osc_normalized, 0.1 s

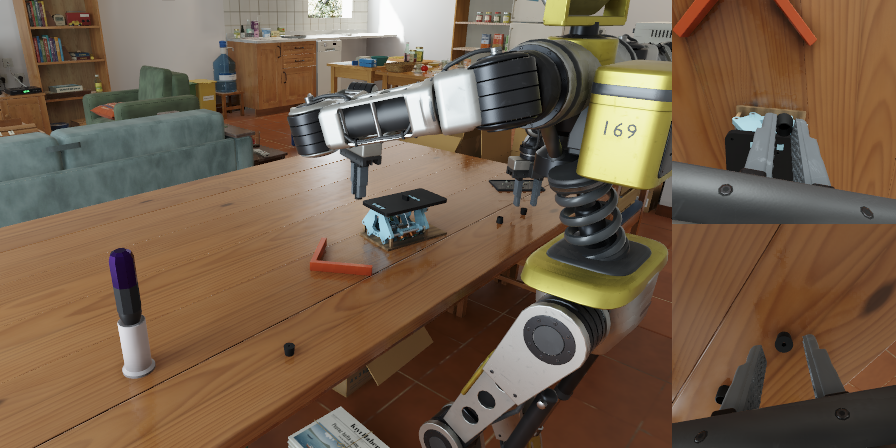R 274 -424 37, 0 1 -100, -65 -76 0, 36. L 460 45 133, 1 1 -100, 94 -34 0, 16. Base. Camera -296 889 520, 65 -66 -38, -71 -70 1

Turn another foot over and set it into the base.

[0.000, 0.000, 0.000, 0.000, 0.000, 0.000, 0.34, 0.030, -0.073, -0.013, 0.000, 0.000, 0.000, 0.81, 0.000, 0.000, 0.000]
